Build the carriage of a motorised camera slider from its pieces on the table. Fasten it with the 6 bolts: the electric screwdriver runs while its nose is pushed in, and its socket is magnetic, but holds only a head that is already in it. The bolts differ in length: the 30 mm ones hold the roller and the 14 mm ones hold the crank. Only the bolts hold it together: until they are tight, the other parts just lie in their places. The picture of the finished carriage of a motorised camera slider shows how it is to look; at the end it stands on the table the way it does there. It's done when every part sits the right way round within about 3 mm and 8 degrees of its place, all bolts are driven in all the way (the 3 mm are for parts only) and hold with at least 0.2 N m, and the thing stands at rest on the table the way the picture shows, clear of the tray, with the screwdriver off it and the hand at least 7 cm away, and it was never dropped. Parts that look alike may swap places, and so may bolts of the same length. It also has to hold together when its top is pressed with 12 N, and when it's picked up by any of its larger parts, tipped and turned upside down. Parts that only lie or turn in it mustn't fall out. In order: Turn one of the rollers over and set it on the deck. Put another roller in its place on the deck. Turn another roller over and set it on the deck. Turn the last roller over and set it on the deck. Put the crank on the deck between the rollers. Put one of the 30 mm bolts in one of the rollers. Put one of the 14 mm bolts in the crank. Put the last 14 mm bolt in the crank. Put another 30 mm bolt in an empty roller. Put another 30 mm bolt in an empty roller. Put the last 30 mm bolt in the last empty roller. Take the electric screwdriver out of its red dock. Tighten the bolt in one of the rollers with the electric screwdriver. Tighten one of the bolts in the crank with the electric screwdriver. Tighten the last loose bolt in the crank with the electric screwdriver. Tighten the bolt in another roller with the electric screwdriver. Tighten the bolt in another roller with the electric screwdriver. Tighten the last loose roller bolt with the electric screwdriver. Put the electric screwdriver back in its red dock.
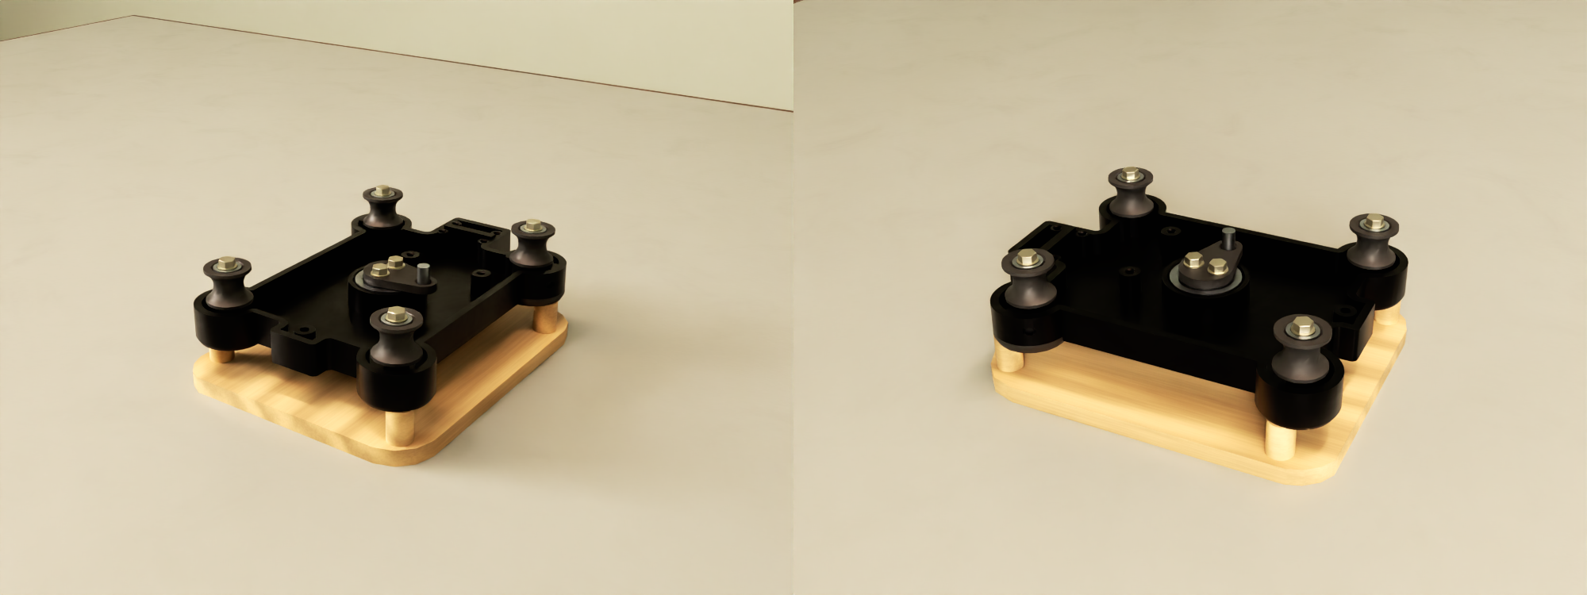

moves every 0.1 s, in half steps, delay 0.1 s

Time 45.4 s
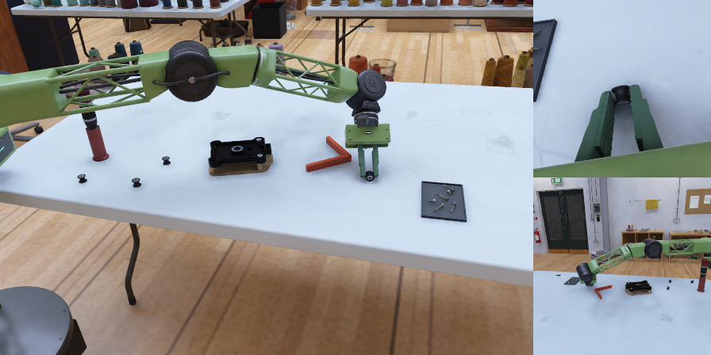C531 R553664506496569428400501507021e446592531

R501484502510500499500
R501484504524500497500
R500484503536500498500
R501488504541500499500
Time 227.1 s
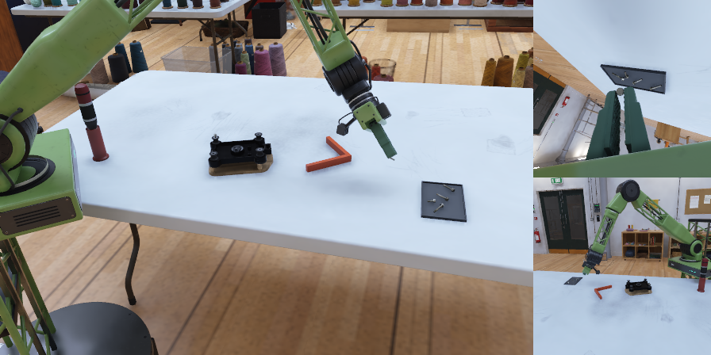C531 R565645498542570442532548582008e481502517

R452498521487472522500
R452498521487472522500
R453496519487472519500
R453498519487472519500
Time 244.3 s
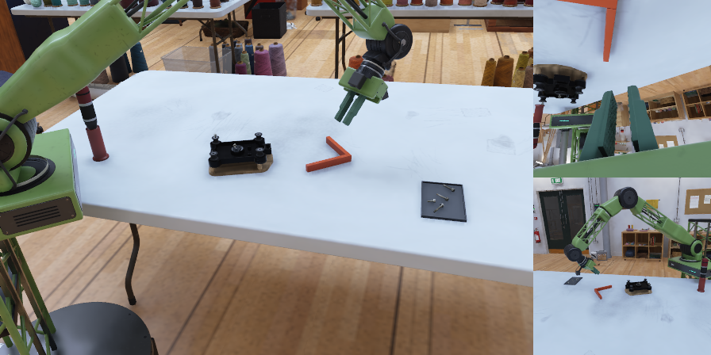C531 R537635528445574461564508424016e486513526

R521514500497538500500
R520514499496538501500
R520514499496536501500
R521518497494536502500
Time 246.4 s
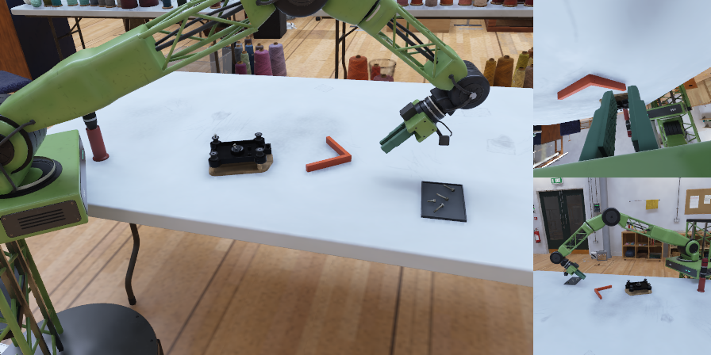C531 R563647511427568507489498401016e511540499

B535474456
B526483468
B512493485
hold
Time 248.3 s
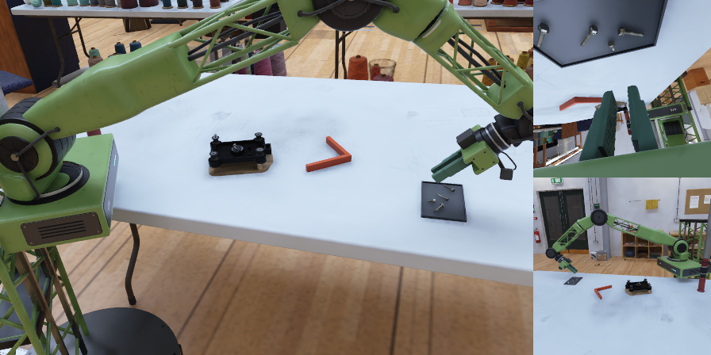C531 R581648480429568516477499403016e530540470

R501546502
R500544500
R500536500
R500518500
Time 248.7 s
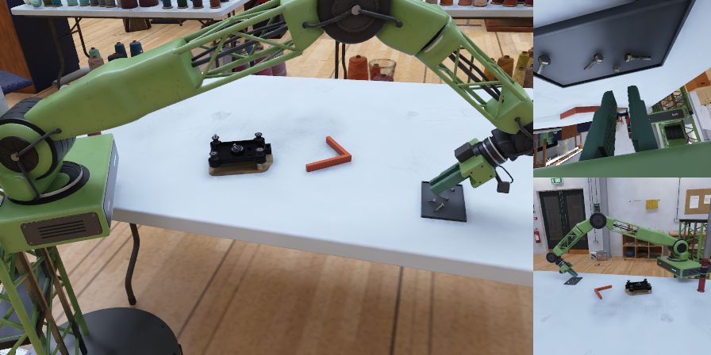C531 R581657480428568516477498403016e533546470

R500508500
hold
hold
hold
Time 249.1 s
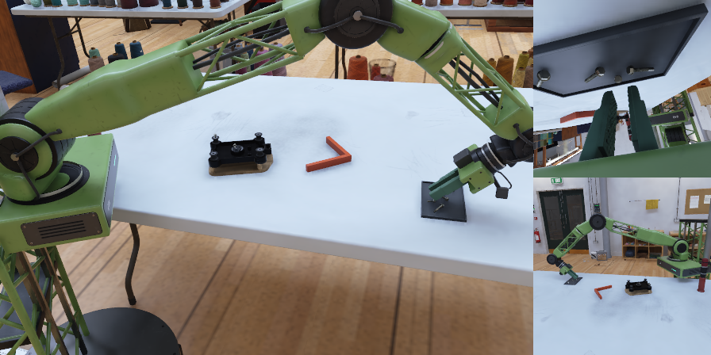C531 R581660480429568516477499403016e533548470

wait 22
R500502500500502500503
R500512500500502500503
R499518498500500500494
R500520500
R500514500
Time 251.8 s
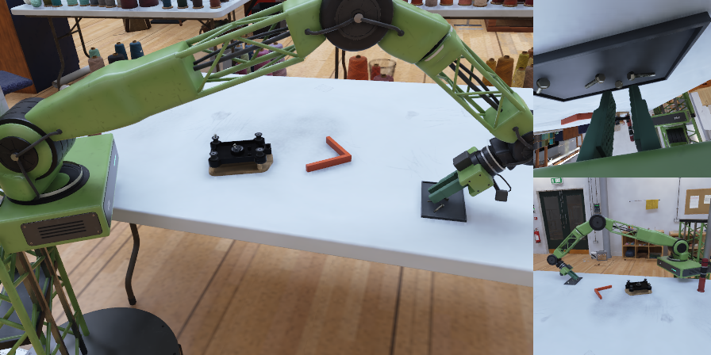C531 R581662480429568516477499403019e534549470

R500508500
hold
R500500500500500500486
hold
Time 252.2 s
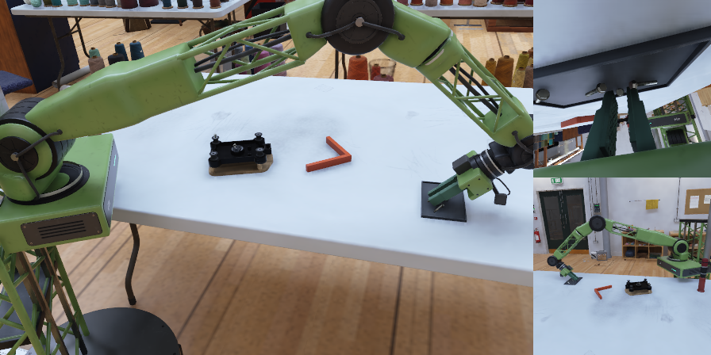C531 R581664480429568516477499403010e534550470

hold
hold
hold
hold
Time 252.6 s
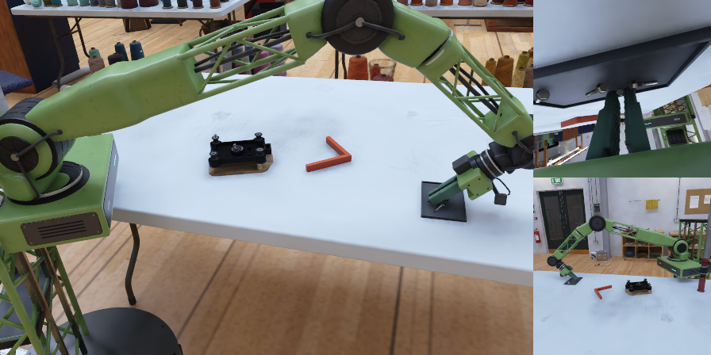C531 R581664480429568516477499403008e534550470

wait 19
R497488503
R493470504
R474456512495492497500
R456452522488484495500
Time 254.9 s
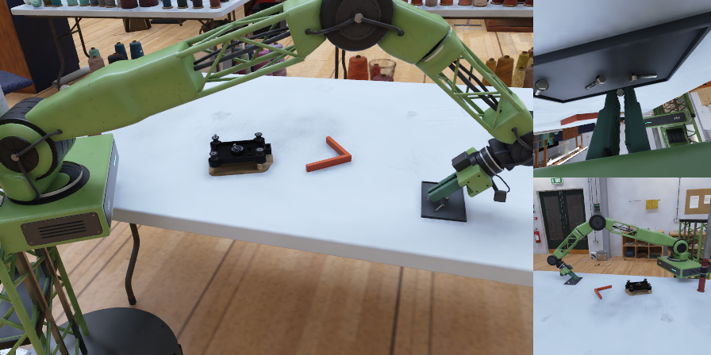C531 R580660480429568515477498403008e532544472

R451456529485476492500
R457466524484472488500
R463476519483468486500
R466478516483468486500
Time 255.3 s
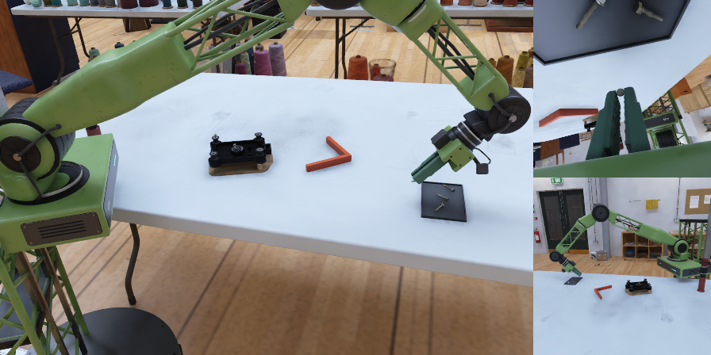C531 R570651486433574495495488401008e524527484

R468484518484466485500
R468484518487466485500
R469484519488466486500
R469486516489464488500
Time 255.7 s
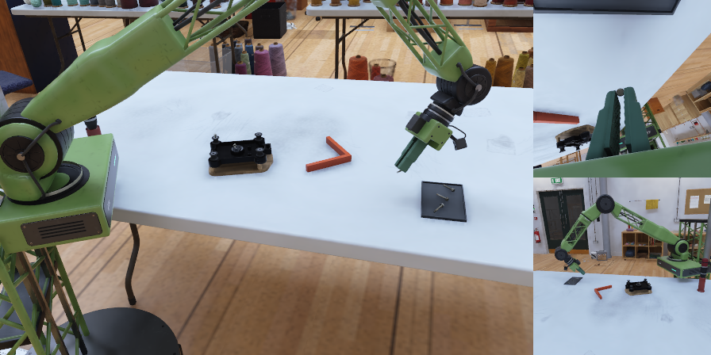C531 R563648489446579472517477404008e515515496

R468488518491464489500
R466490519494464490500
R468494518494464490500
R468492518495462491500
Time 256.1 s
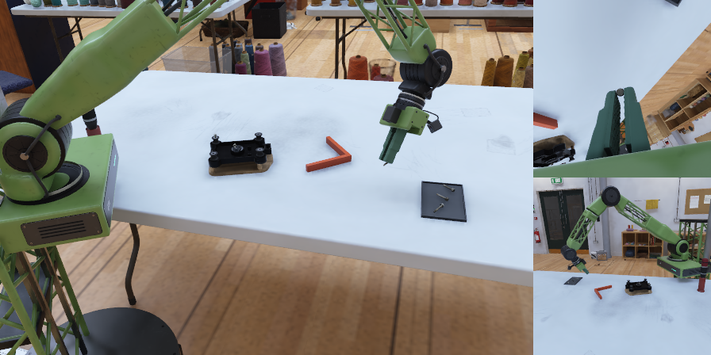C531 R556645493462581454540470414008e507504506

R466492519496462493500
R466492519498462494500
R466494519500464494500
R465496517502464496500
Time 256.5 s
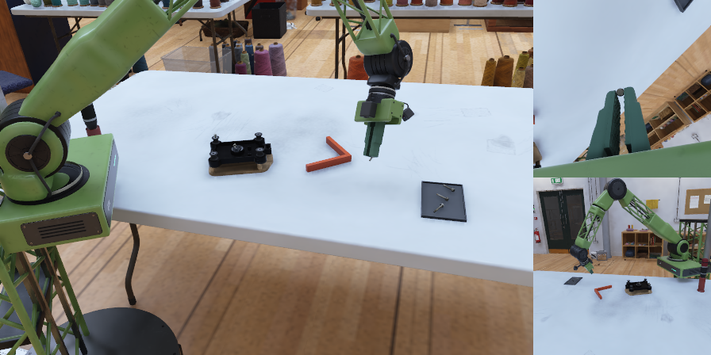C531 R550644497479581445559465427008e500498512

R463498516503462497500
R466498519504462499500
R467498520504462499500
R465498520507462499500
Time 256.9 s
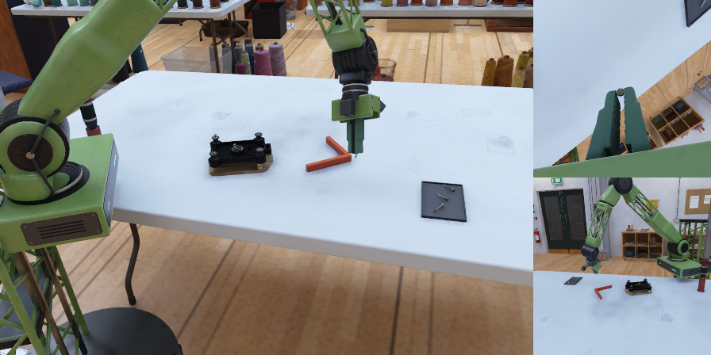C531 R543643501497582443576465445008e492490517

R463498522508464501500
R463498522510464502500
R463500522510464502500
R462500520511464504500
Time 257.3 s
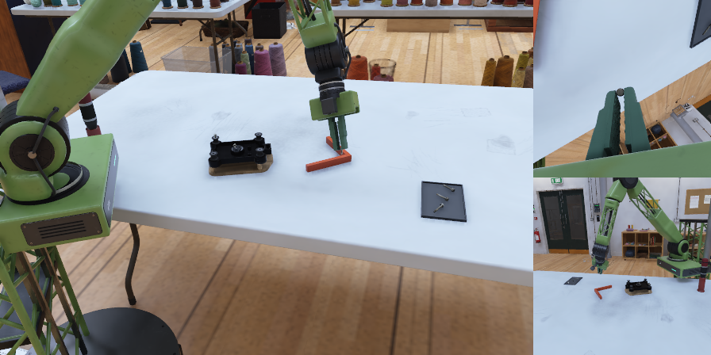C531 R534643506514586451590469470008e482482519

R462500523512464505500
R462502523514464507500
R462502523515466505500
R460500521517466507500
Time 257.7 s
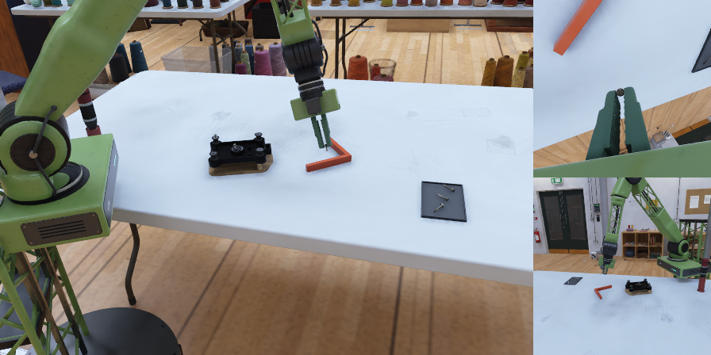C531 R527643511521590462596473490008e477478519

R459500523518466508500
R459500523516468510500
R457498524518468511500
R459500525518468511500
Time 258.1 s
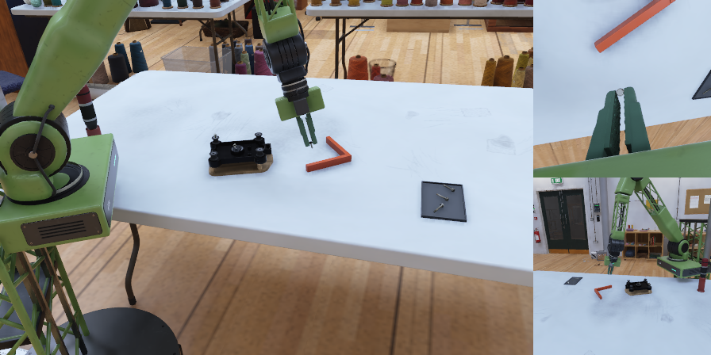C531 R518643516524595479597478511008e473473516

R457500524518468511500
R459502523519468513500
R457502521519468513500
R457502521517470514500
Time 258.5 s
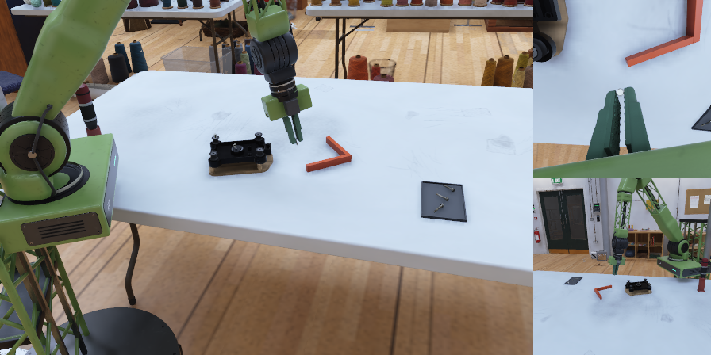C531 R509643521518598496593484532008e470469512

R456502522519470515500
R454500524517470517500
R454500524516468518500
R456502522516468518500
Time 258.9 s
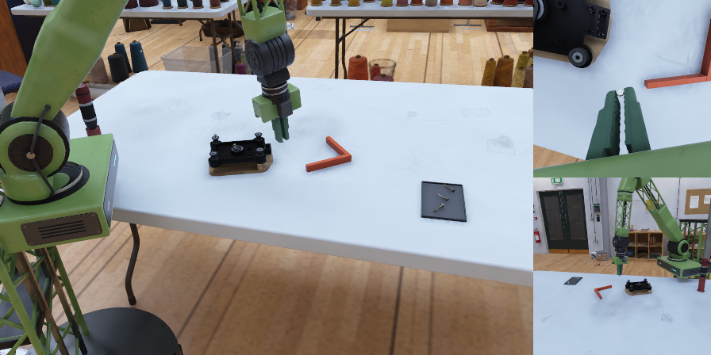C531 R499643526506599512585488551008e470468509

R459502520516470518500
R460502521514470517500
R460500521513468518500
R462500523511468519500
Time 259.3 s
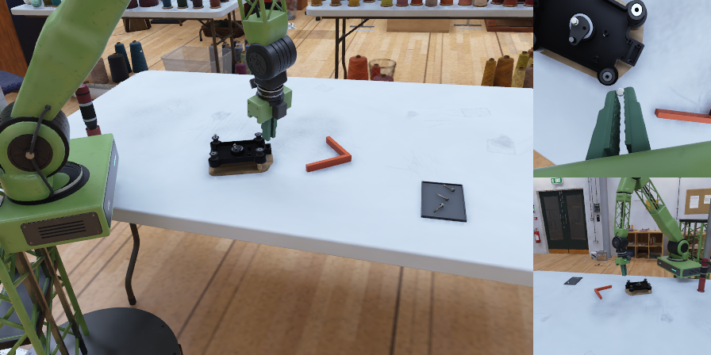C531 R490643531490597523572492569008e472470508

R462500523510468518500
R460500521509468519500
R459502520507466518500
R457504524506466519500
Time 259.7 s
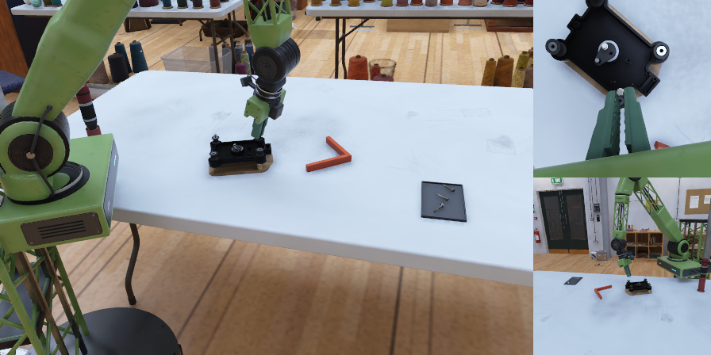C531 R481643536471592525554495584008e474473510

R451514526503470519500
R449526526500474518500
R463534519499482514500
R485538507499492508500
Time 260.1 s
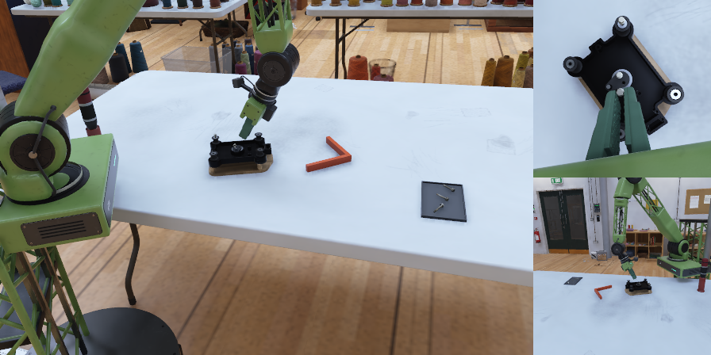C531 R470646541454587518534498594008e478479519

R498526501
hold
R500500500
hold
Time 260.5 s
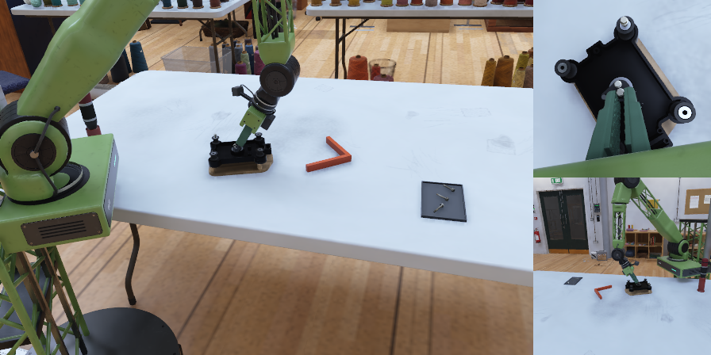C531 R468651542450585516531500595008e483484523

hold
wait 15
R500502500
R500506500
R502506499
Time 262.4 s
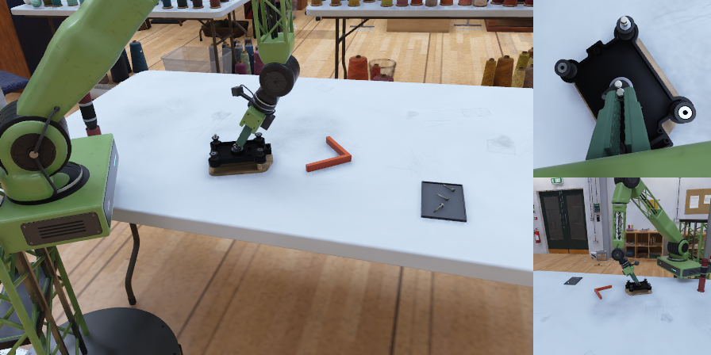C531 R468652542450585516531500595008e483485523

R502504499
R500504500
hold
R500504500
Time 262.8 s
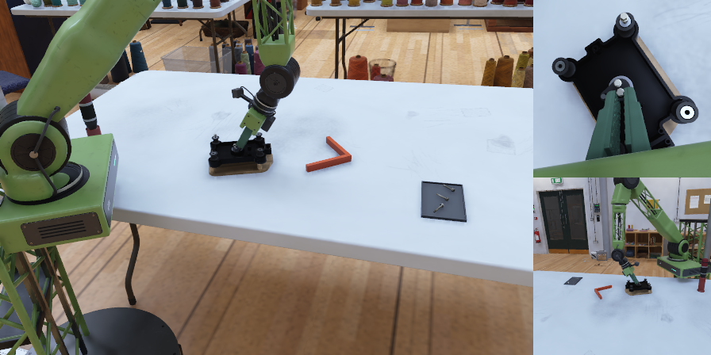C531 R469653542450585516531500595008e484485524

hold
R500504500
R500504500
R500504500
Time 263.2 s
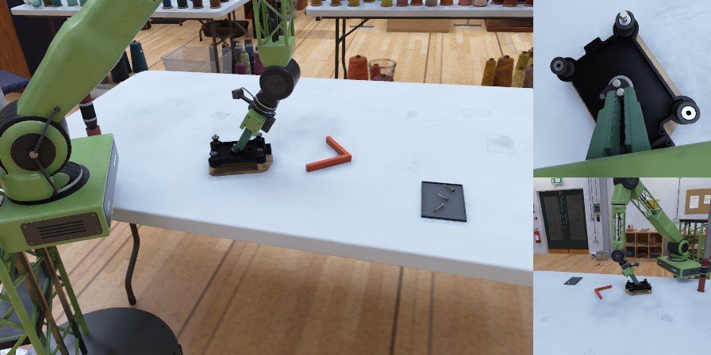C531 R469654542450585516531500595008e484486524

R500504500
R500504500
hold
hold
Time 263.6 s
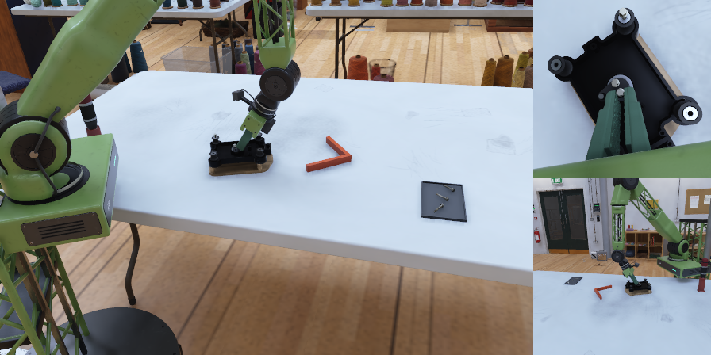C531 R469655542450585516531500595008e485487524

hold
hold
hold
hold
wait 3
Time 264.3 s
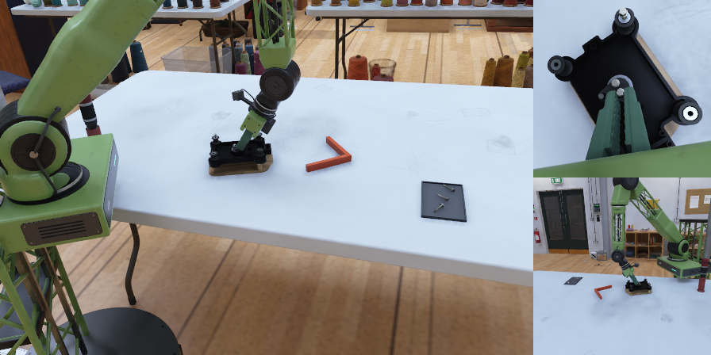C531 R469655542450585516531500595008e485487524

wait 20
R500500500500500500514
R500500500500500500505
hold
hold
R500498500
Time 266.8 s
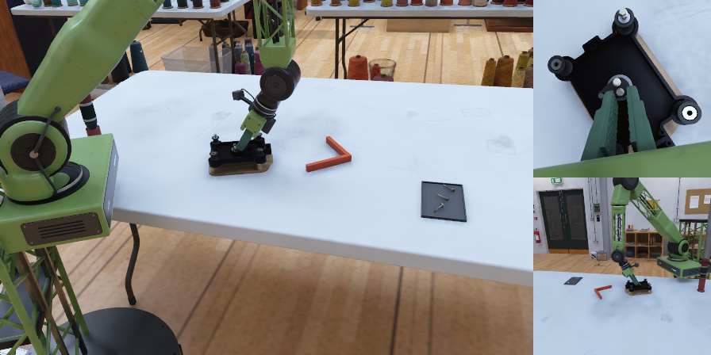C531 R469654542450585516531500595014e485487524

R504484499
R515468495500502497503
R532456485502510490500
R547452478504516483500
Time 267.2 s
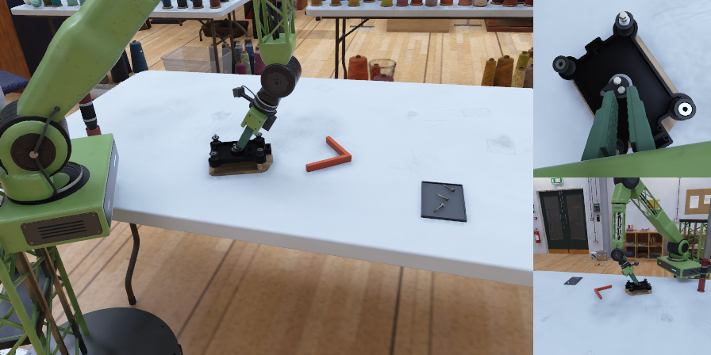C531 R470651542451585517532500595018e483484522

R553456472502522477500
R553464472499524474500
R550468475498526473500
R546470476495526473500
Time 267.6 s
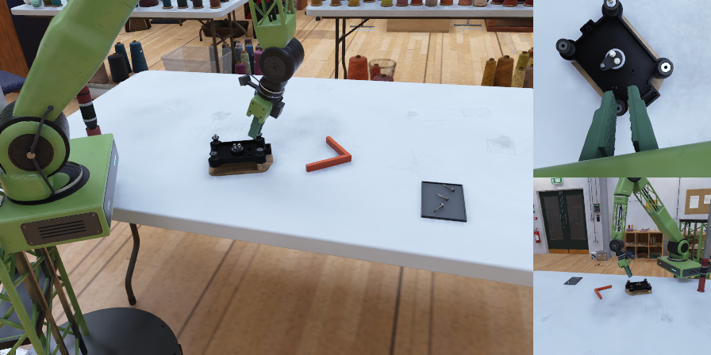C531 R481642536468592524545493589016e474472510

R546474476492526473500
R550476472492526473500
R552480471490524474500
R552482471489524475500
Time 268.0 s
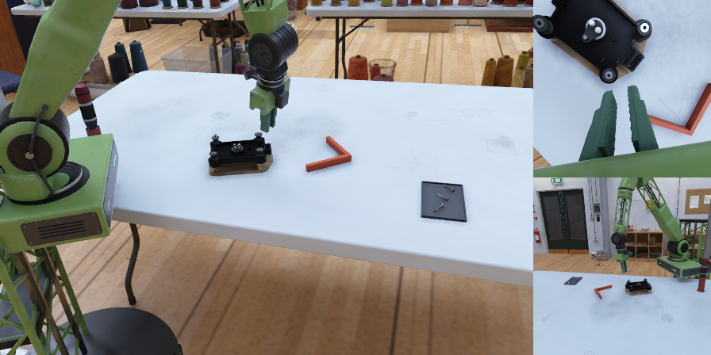C531 R491636531491597524559486579017e466464504

R556486470486526475500
R559486467486526475500
R557488469485526476500
R556490467484526479500
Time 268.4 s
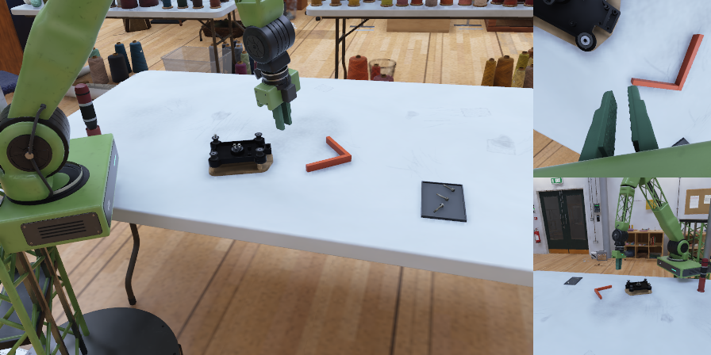C531 R503632524513598515570481569017e461461502

R550492469483522483500
R544494472484520485500
R544496475484520488500
R552498468481524487500
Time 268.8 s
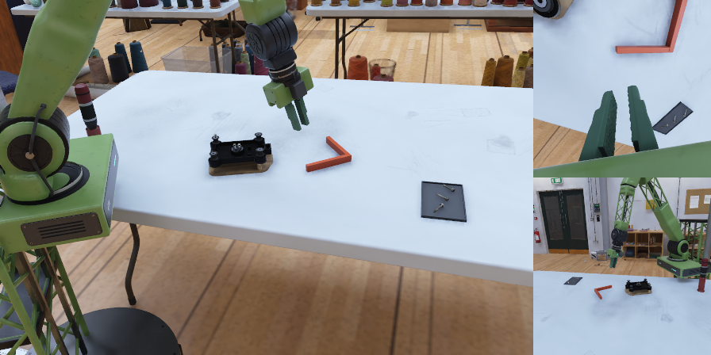C531 R514631517527596500578478558017e461461503

R555500463480526486500
R557500461478528487500
R558500463478530487500
R558500466478530490500
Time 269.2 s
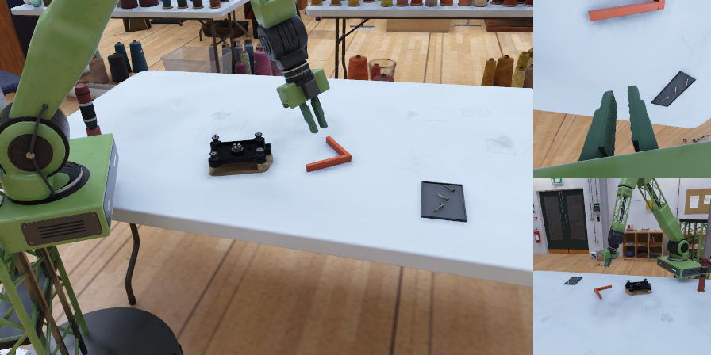C531 R526630509534592481586478546016e465465506

R558498466478530490500
R556498467479530491500
R553498467481532493500
R555500466482532494500
